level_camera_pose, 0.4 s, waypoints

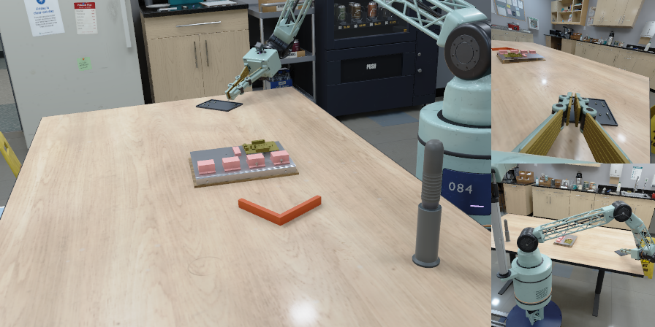R -81 501 1918, -58 37 -73, -78 -1 62, 6. Base. Camera 550, -2 38 93, 100 6 0
R480625729442537427422499562006 B500500500

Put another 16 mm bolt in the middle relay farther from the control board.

R480615692465565433411500546000
